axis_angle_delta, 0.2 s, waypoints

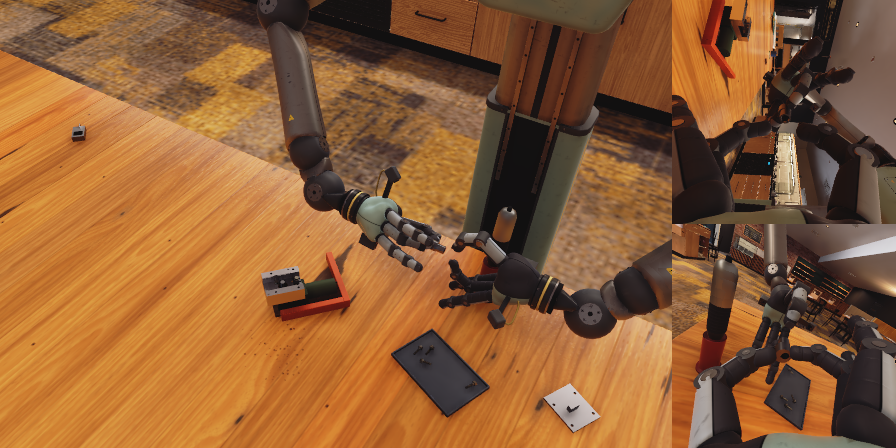R 410 -3 933, 3 100 -4, 86 -1 51, 12, tips 0 -17 128, 23 77 145, 0 13 130, -23 78 145. L 410 27 930, 0 -100 0, 1 0 100, 25, tips 0 22 129, 23 -102 129, 0 -21 131, -23 -100 132. Base. Camera 1122 255 1679, -61 -39 -69, -54 84 0

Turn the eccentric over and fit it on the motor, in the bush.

right position: 0.0 0.0 0.0; gripper: 0.0; thumb: 0.0 1.0 -0.6; index: 0.0 0.1 0.0; middle: 0.0 -1.6 -1.0; ring: 0.0 0.0 0.0
left position: 0.0 2.5 0.0; rotation: -0.84 -0.07 -0.53 0.1; gripper: 2.5; thumb: 0.0 0.0 0.0; index: 0.0 0.0 0.0; middle: 0.0 0.0 0.0; ring: 0.0 -0.2 -0.2
base: 0.0 0.0 0.0
